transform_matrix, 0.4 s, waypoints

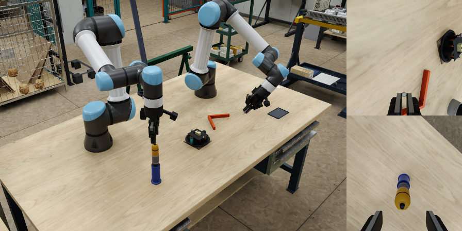R 488 -387 260, 0 1 -100, 64 -76 -1, 59. L 486 286 114, -32 -54 -78, -32 -71 63, 6. Camera 1393 -1133 1067, -62 59 -52, 69 73 0
right matrix: 0.764 0.645 -0.005 0.488 0.645 -0.764 0.007 -0.387 0.001 -0.009 -1.000 0.260; gripper: 0.059
left matrix: 0.893 -0.320 -0.317 0.486 -0.447 -0.712 -0.542 0.286 -0.052 0.626 -0.778 0.114; gripper: 0.006

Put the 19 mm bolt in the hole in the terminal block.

right matrix: 0.765 0.644 -0.004 0.488 0.644 -0.765 0.006 -0.387 0.001 -0.007 -1.000 0.260
left matrix: 0.651 -0.734 -0.195 0.453 -0.704 -0.487 -0.517 0.169 0.285 0.474 -0.833 0.126; gripper: 0.000
